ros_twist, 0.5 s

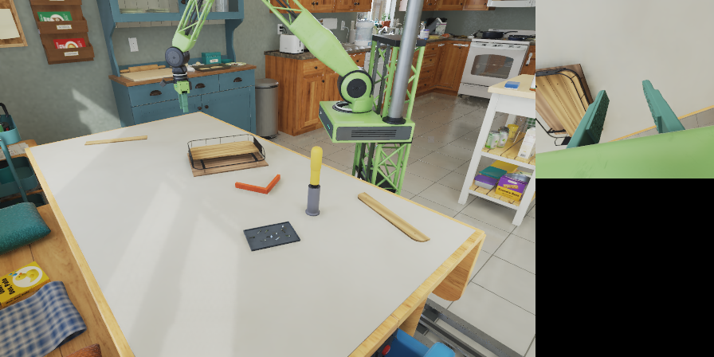R 832 -107 173, 0 -1 -100, 43 -90 1, 56. Base. Camera 463 1426 600, -2 -89 -47, -100 2 -1

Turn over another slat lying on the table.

twist: {linear: {x: 0.000, y: 0.000, z: 0.000}, angular: {x: 0.00, y: 0.00, z: 0.00}}
gripper: {position: 0.056}
cmd_vel: {linear: {x: 0.187, y: -0.229}, angular: {z: 0.107}}
